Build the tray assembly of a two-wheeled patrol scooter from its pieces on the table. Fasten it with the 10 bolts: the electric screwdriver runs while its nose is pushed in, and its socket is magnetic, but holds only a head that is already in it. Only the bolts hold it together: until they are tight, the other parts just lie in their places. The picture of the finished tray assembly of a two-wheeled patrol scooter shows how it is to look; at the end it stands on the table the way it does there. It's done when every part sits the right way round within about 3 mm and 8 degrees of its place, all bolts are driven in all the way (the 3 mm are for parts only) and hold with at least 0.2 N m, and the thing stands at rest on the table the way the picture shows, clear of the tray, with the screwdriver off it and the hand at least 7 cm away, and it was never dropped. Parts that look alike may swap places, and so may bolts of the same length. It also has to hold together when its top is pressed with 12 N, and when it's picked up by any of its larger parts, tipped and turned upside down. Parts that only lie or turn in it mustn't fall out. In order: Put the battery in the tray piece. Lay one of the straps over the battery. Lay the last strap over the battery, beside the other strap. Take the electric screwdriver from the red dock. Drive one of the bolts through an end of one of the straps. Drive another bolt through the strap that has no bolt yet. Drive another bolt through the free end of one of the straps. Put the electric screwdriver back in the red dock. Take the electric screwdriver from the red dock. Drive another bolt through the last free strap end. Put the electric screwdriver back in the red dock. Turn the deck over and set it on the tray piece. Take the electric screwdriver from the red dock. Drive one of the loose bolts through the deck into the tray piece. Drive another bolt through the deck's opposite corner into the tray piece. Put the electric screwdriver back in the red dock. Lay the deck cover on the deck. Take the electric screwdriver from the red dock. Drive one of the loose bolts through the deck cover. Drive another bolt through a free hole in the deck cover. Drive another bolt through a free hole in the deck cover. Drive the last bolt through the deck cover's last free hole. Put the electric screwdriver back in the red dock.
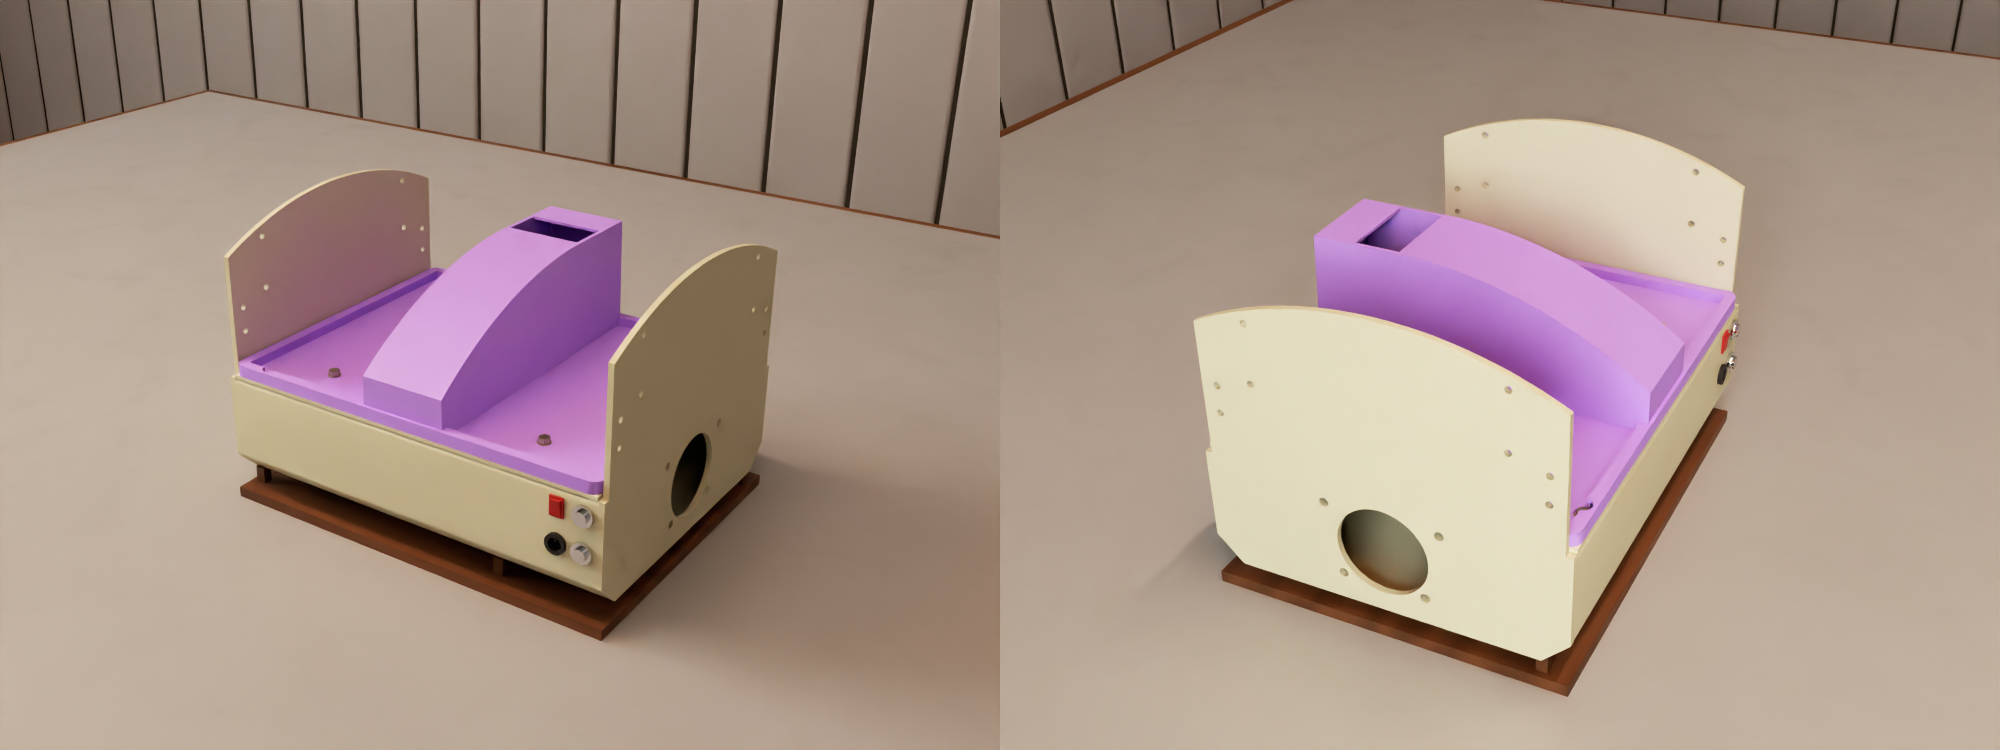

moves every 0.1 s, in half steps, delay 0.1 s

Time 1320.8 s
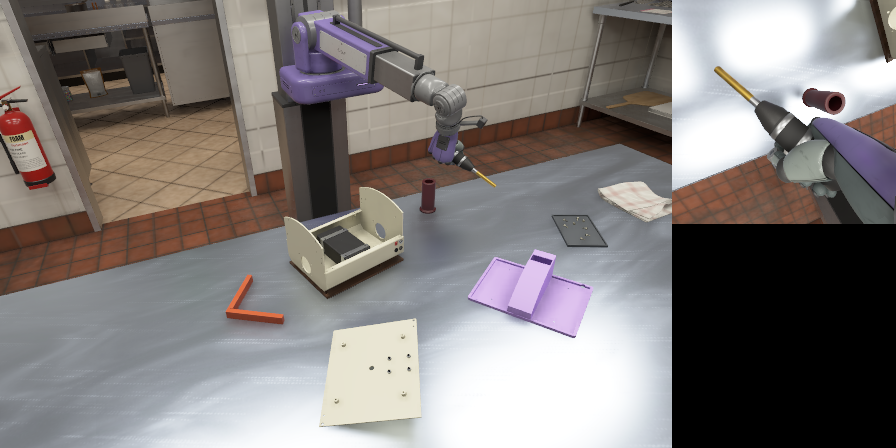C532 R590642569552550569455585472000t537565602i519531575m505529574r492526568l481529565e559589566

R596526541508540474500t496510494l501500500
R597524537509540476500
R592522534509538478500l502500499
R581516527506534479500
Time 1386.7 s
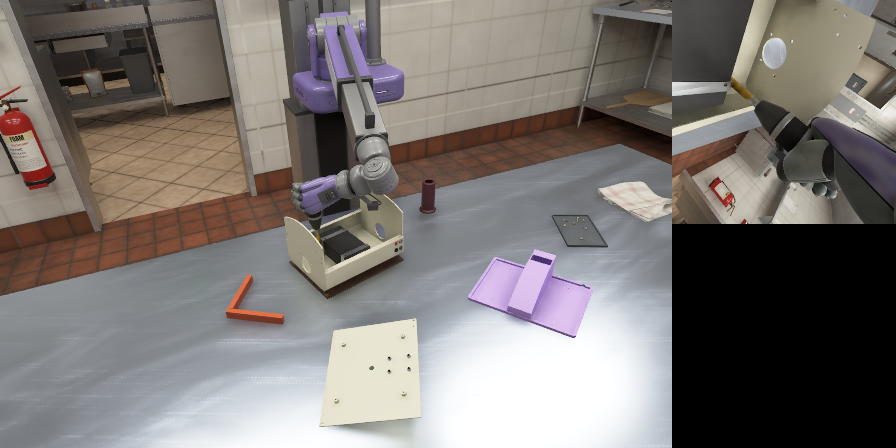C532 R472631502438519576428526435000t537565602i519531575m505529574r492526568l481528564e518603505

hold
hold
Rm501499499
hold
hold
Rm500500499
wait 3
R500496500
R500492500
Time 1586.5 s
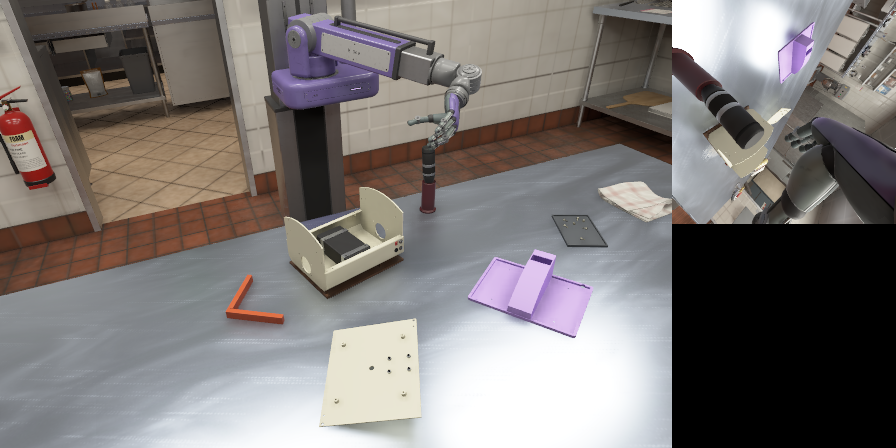C532 R552610538409531473536529412093t515490622i521603619m504605623r487605619l472601599e566579590

R421498423535466461500
R417504418536464458500
R416506414536466458500
R416506414536466458500
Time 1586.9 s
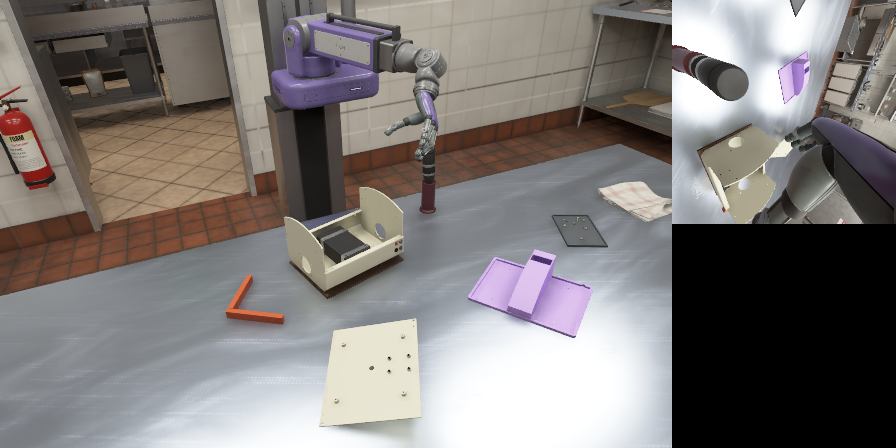C532 R537612522429561466564536432093t515490622i521603619m504605623r487605619l472601598e539567575

R413508413536466458500
R415506417535468459500
R420508420533470461500
R426510426530472464500
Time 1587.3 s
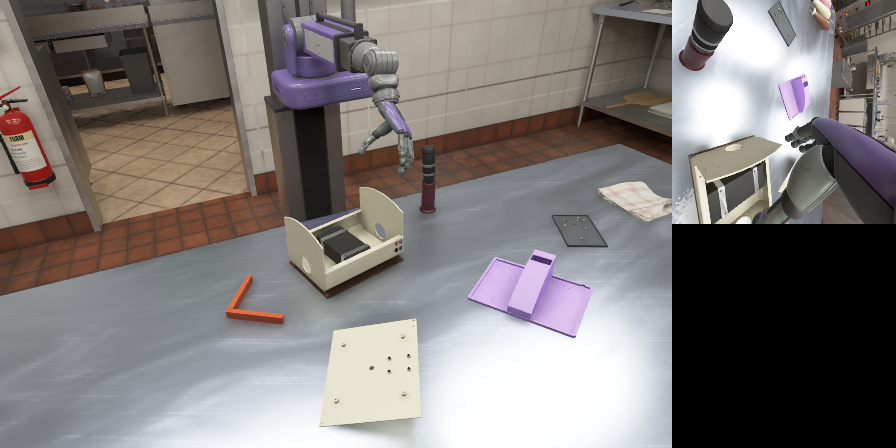C532 R522614506456585472585530457093t515490622i521603619m504605623r487605619l472601598e512562552

R433516432527474468500
R440526440524476471500
R443538445523478473500
R449552450522482478500
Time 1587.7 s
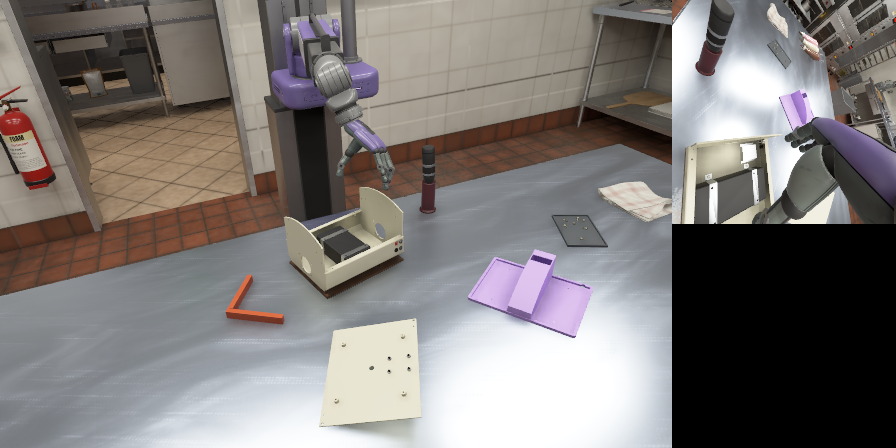C532 R510620493479596482596517477093t515490622i521603619m504605623r487605619l472601598e491566529

R452566453522484478500
R456568458519484481500
R459566459517484482500
R468554467514488485500
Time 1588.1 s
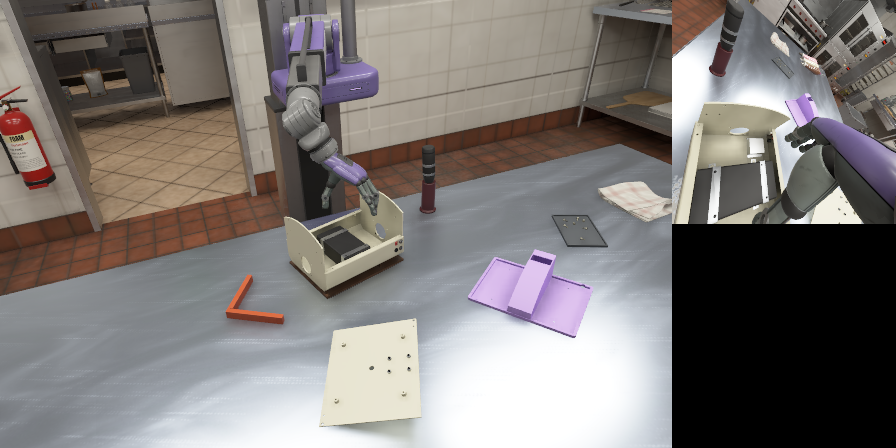C532 R502633485494600494599506490093t515490622i521603619m504605623r487605619l472601598e477579511

R477540476511492488500
R488520489506494494500
hold
R498498501500500500500
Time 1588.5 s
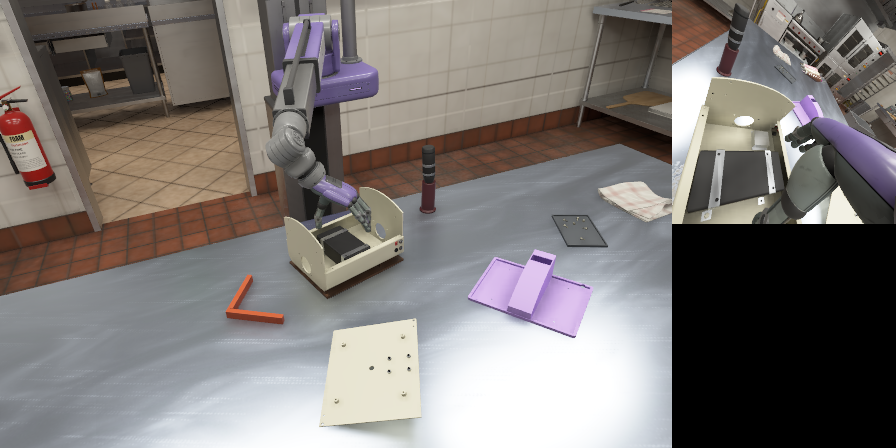C532 R499639482500600499600500495093t515490622i521603619m504605623r487605619l472601598e472585504

hold
R499498503
hold
hold
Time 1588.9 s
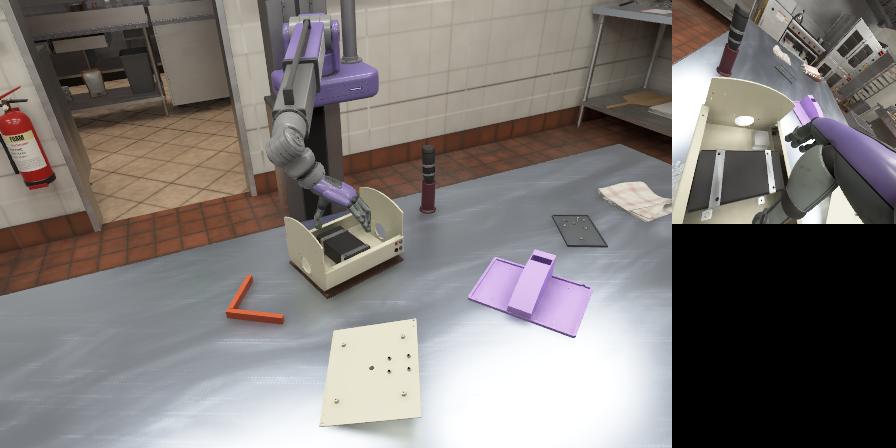C532 R499639482500600499600500495093t515490622i521603619m504605623r487605619l472601598e472585504

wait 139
R498498501500504500500
R498496501500510500500
R497496499500520500500
R497496499500534500500
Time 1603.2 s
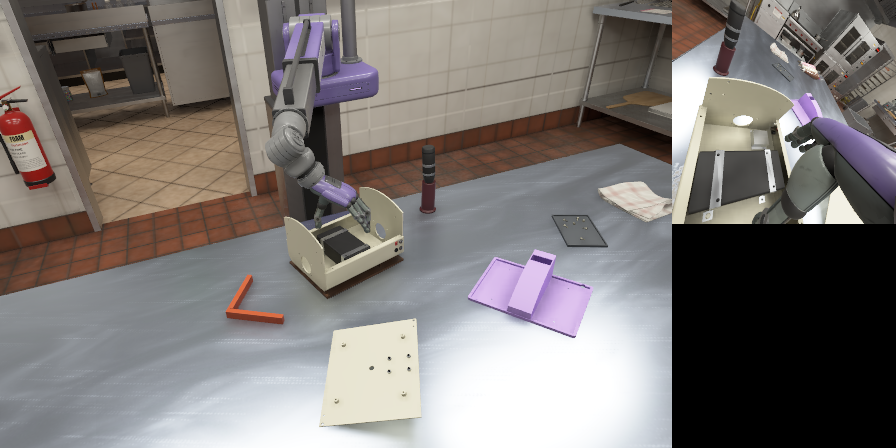C532 R498639481499600499599501488093t515490622i521603619m504605623r487605619l472601598e472585505

R497496499500546500500
R496494499498556501500
R495494497498560501500
R495496497498562501500
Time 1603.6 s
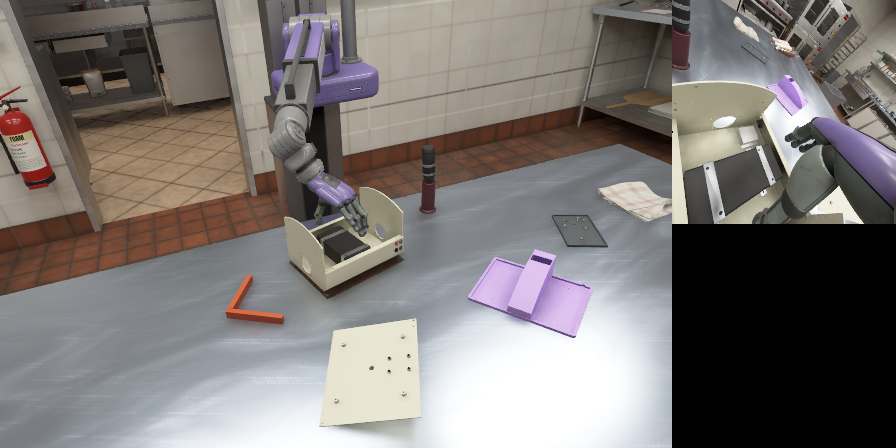C532 R498638481499600499588501453093t515490622i521603619m504605623r487605619l472601598e473584515

R497496497500562500500
R497494497498562501500
R497494497498560501500
R497494497498560501500
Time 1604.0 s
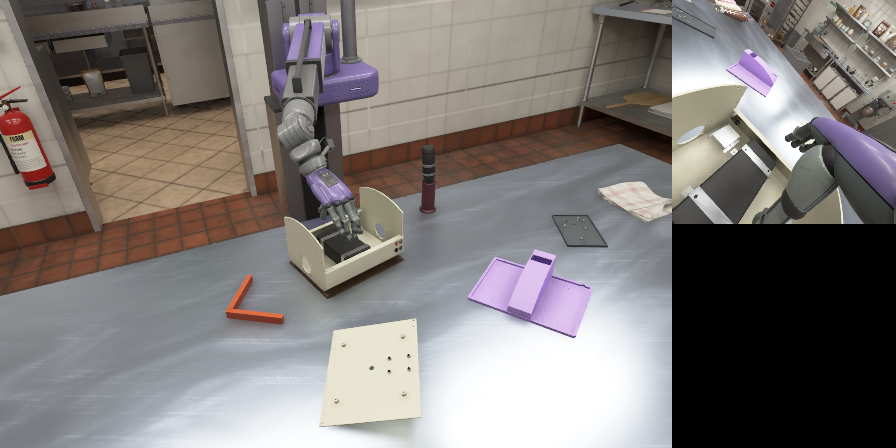C532 R497638480499600500565500424093t515490622i521603619m504605623r487605619l472601598e476584522

R497496497498560501500
R499496496498554501500
R499496496498544501500
R497496499498532501500
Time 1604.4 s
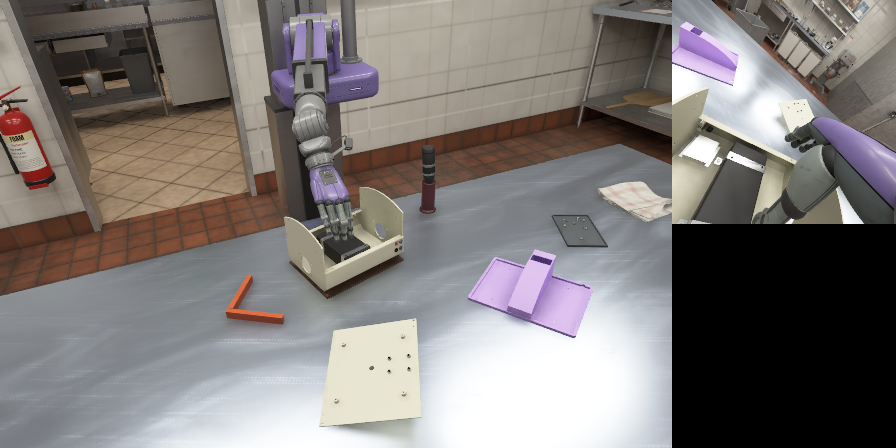C532 R497637479500600499528500404093t515490622i521603619m504605623r487605619l472601598e484583529

R498496501500520500500
hold
hold
hold
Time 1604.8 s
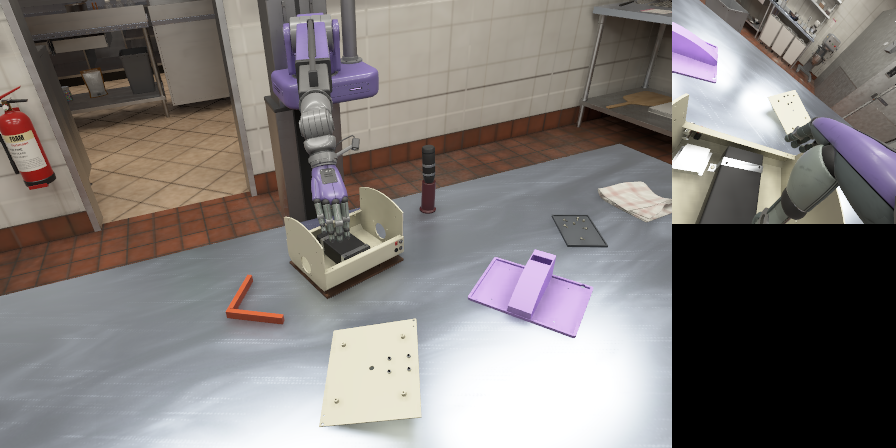C532 R497637478500600499520500402093t515490622i521603619m504605623r487605619l472601598e486583530

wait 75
R506494506499500503500
R516484516497498505500
R533470529495496510500
R550458540495494516500
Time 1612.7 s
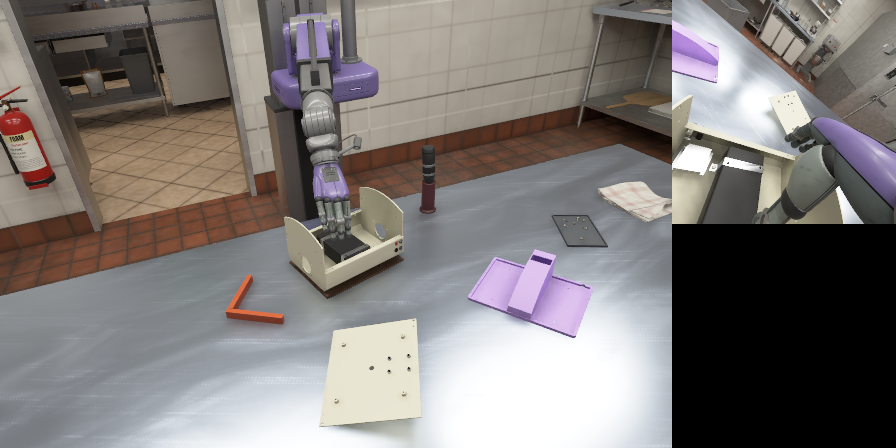C532 R499635480497600498521499402093t515490622i521603619m504605623r487605619l472601598e490581533

R564448550494492519500
R572440556493490522500
R578440560491490524500
R578446562489490525500
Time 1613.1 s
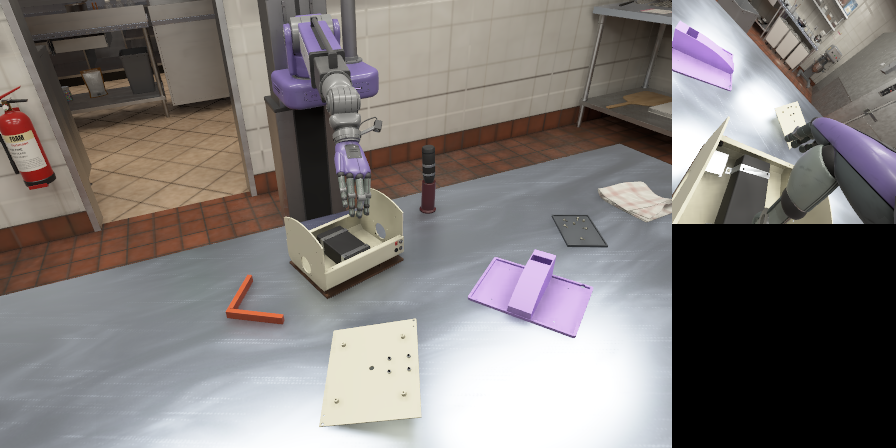C532 R512625490484598493526497404093t515490622i521603619m504605623r487605619l472601598e506572545

R584454567489490525500
R585464568490488527500
R590472571490488527500
R591478570490488527500
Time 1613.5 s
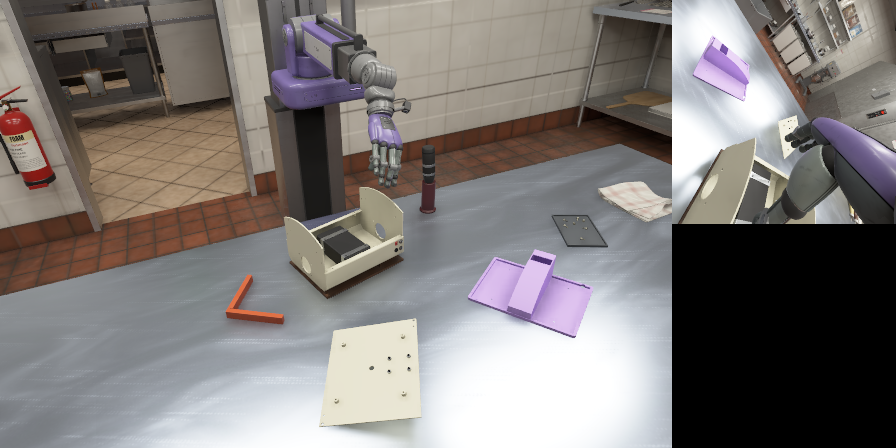C532 R528616503467593483534495406093t515490622i521603619m504605623r487605619l472601598e524568560

R594482572490488527500
R591484570491488529500
R591484570491488529500
R591484570490488527500
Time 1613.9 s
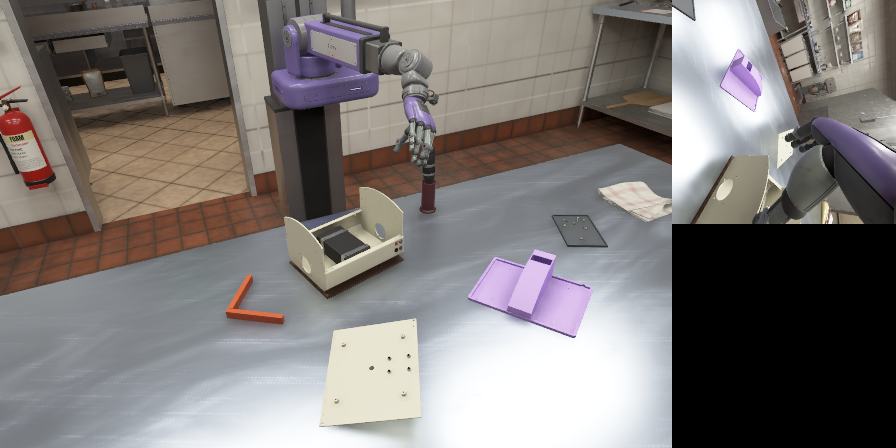C532 R545612515453585475542496409093t515490622i521603619m504605623r487605619l472601598e539568572

R592486572490488527500
R590488573491488529500
R590492573491488529500
R588496573491488529500
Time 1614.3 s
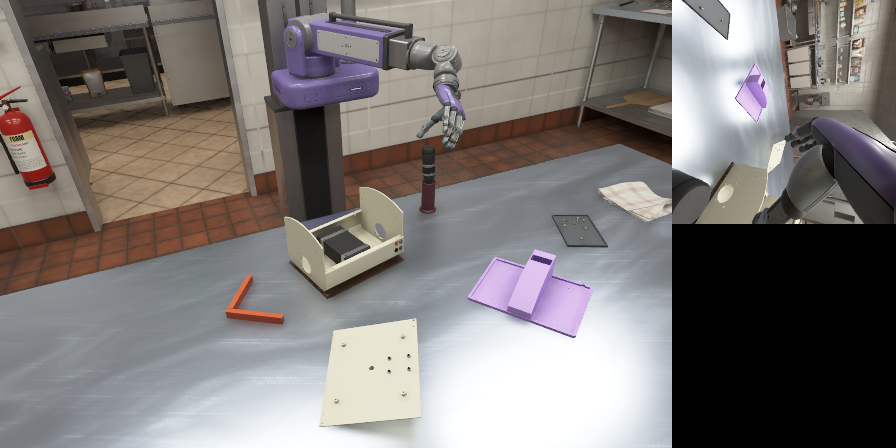C532 R565609530439570463551499414093t515490622i521603619m504605623r487605619l472601598e563570589

R590500573491488529500
R590504571490488527500
R585506568490488527500
R574506562491490524500
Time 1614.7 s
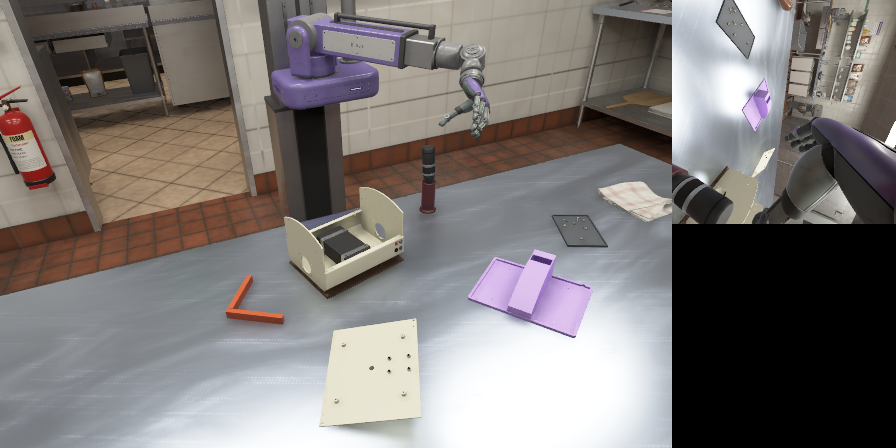C532 R584609545430554453557503418093t515490622i521603619m504605623r487605619l472601598e581576603

R558504548494492519500
R541502535496496512500
R521500518498498507500
hold
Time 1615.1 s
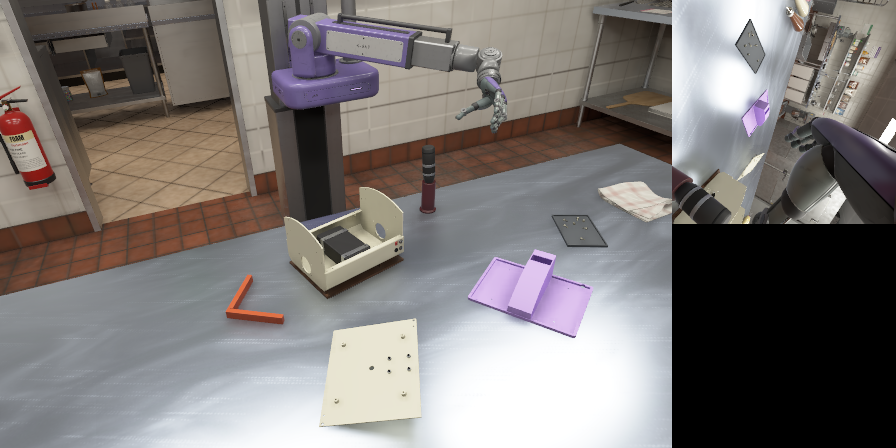C532 R595610553427543447561506421093t515490622i521603619m504605623r487605619l472601598e590579610

hold
hold
R498498501
hold
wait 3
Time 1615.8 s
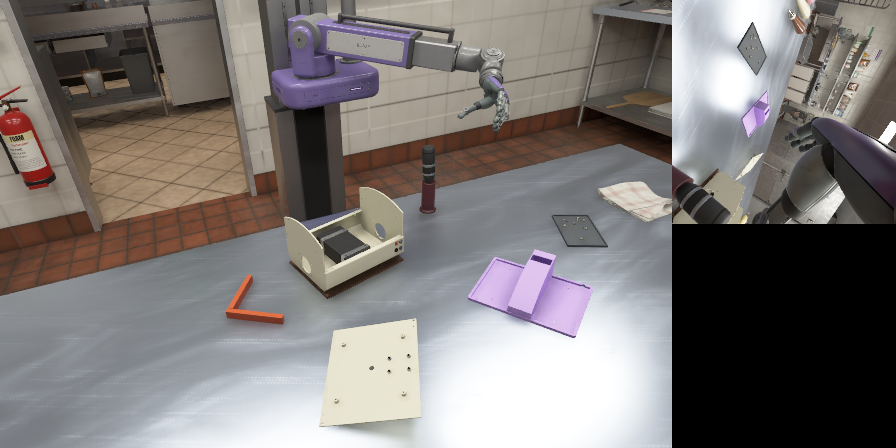C532 R595610554426542447561507421093t515490622i521603619m504605623r487605619l472601598e591579610

hold
B501493500
B502482500
B502470500
B503459500
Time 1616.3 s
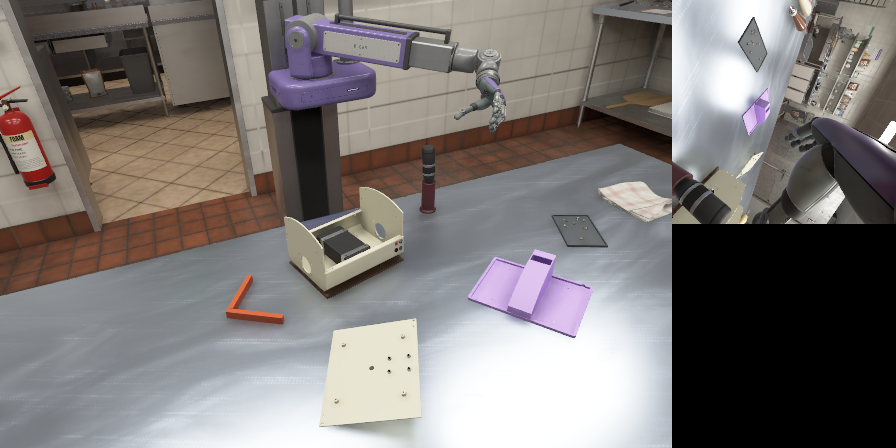C532 R589610551426542447561507421093t515490622i521603619m504605623r487605619l472601598e584579607

B504449500
B505442500
B506438500
B506437500
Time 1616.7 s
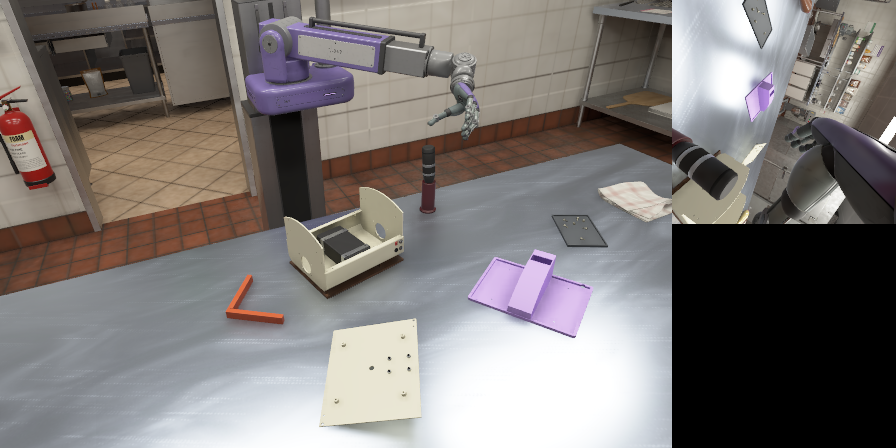C532 R566609541426542447561507421093t515490622i521603619m504605623r487605619l472601598e561579597

B505438500
B504444500
B504450500
B504458500
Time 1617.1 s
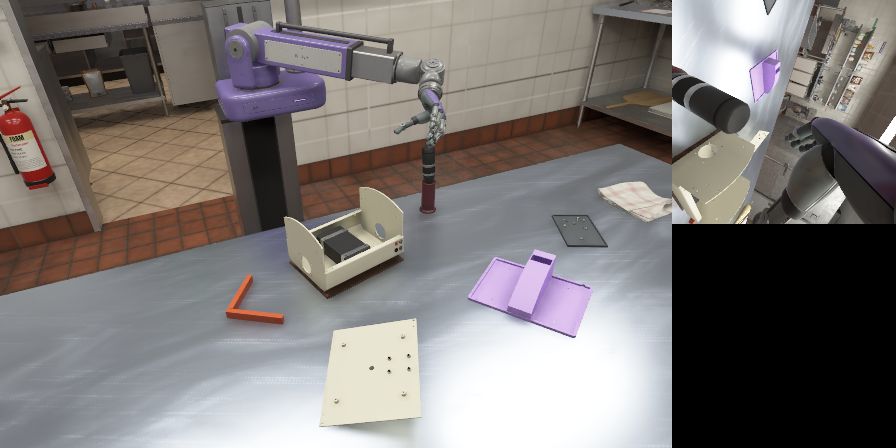C532 R543610530426542447561507421093t515490622i521603619m504605623r487605619l472601598e539579587

B503470500
B502482500
hold
hold
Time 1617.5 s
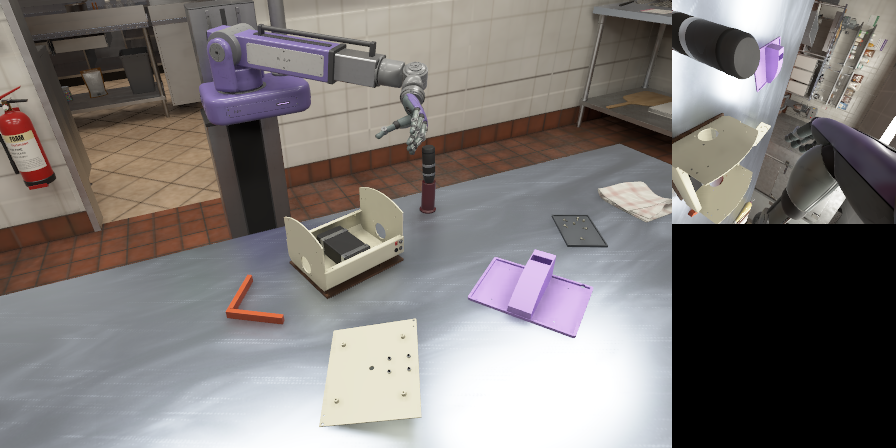C532 R535610526427543447561507421093t515490622i521603619m504605623r487605619l472601598e531579583

hold
hold
hold
hold
